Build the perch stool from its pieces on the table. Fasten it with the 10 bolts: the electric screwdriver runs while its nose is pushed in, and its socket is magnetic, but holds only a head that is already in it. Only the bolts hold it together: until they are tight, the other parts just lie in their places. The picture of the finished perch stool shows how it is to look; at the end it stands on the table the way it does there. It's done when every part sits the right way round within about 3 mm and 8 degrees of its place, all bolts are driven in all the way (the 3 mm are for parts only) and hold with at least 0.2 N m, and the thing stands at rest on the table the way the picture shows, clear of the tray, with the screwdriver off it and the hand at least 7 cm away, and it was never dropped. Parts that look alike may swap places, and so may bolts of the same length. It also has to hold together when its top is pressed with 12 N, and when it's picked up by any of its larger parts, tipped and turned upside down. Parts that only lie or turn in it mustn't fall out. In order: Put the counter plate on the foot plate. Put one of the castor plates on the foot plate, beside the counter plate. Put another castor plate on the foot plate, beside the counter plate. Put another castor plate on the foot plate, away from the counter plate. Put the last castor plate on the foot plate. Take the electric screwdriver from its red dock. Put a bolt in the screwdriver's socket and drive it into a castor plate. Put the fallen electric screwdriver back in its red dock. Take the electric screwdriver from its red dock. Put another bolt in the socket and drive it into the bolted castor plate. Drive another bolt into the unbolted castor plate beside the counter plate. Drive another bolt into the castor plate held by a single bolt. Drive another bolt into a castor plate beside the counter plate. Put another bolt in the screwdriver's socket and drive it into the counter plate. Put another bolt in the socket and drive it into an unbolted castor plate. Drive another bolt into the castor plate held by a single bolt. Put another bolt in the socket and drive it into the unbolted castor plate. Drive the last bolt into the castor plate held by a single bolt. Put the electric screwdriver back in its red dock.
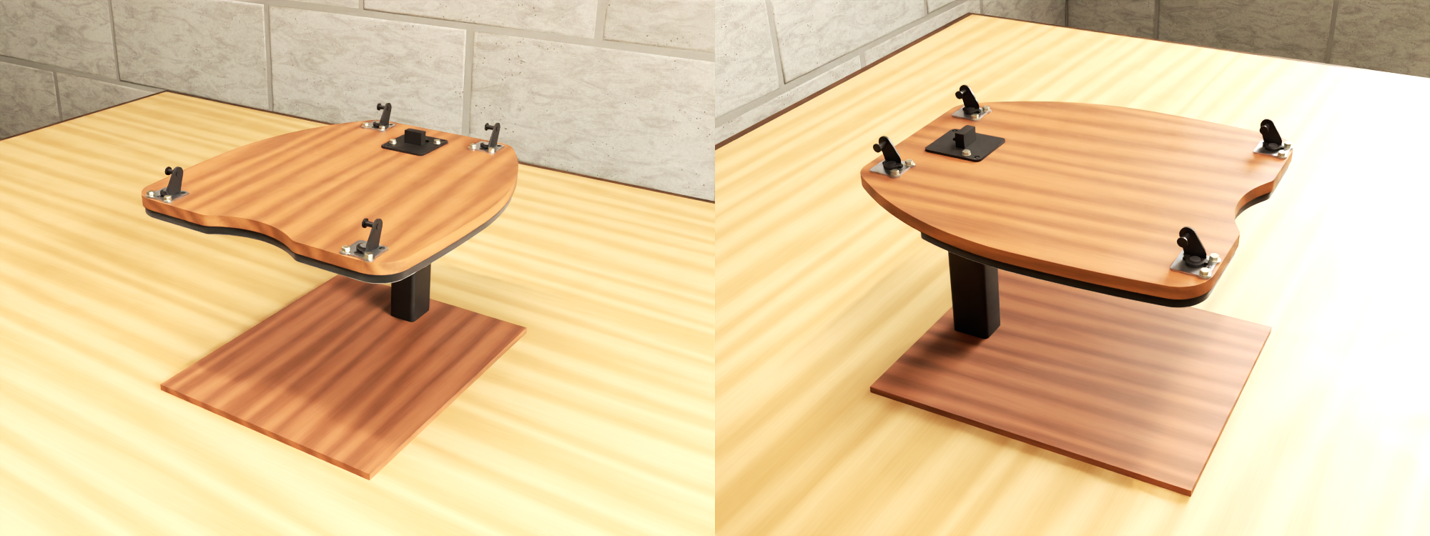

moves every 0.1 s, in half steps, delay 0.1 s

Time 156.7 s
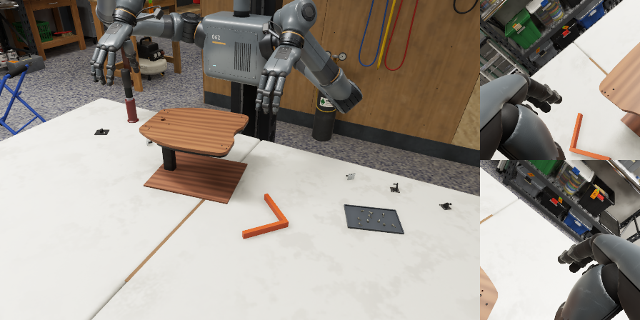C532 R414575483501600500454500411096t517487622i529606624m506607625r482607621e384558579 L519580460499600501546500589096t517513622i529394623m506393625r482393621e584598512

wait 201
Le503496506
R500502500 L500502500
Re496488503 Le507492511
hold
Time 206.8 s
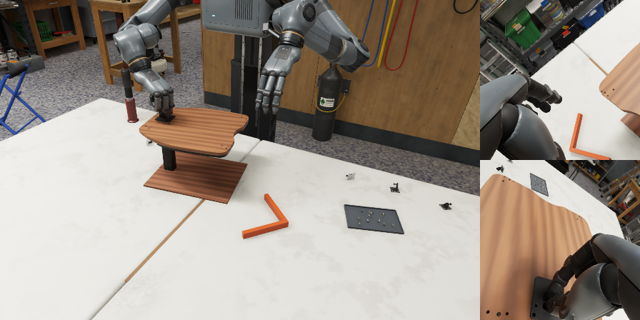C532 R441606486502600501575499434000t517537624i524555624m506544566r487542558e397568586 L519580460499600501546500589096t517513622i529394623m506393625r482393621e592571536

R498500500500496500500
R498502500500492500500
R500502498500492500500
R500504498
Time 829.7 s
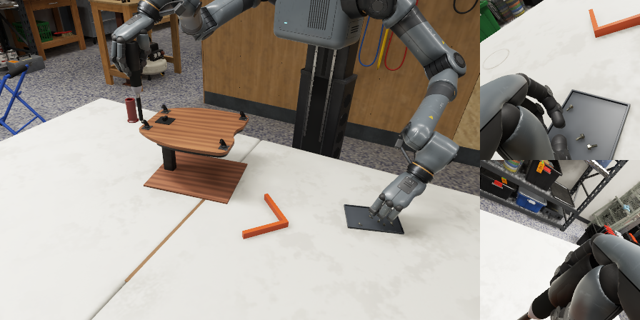C532 R428566466496600495419494442017t508528622i525563624m506561624r486543556e462556567 L595648426486597519573497569000t517465607i525442608m506456575r487460566e657572509

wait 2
R503498504
R513502512
R518508518
R518512520
R514516518500502500500
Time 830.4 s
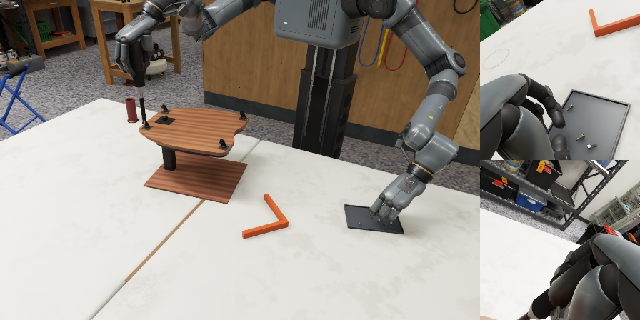C532 R430568469496600494419494442017t508528622i525563624m506561624r486543556e462559570 L595648426486597519573497569000t517465607i525442608m506456575r487460566e657572509

R505516511
R498512504
R498508502t510534487
R500504502
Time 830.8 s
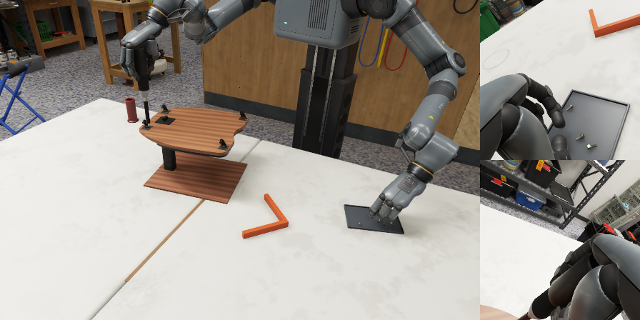C532 R431571471496600495418493443017t508528622i525563624m506561624r486543556e463561572 L595648426486597519573497569000t517465607i525442608m506456575r487460566e657572509

R500500502
R500500502
hold
hold
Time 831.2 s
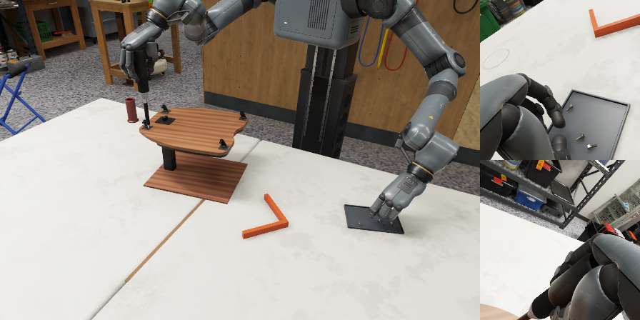C532 R431572471496600495418494443017t509528622i525563624m506561624r486543556e463561572 L595648426486597519573497569000t517465607i525442608m506456575r487460566e657572509

hold
R500496502
hold
hold
R500498500
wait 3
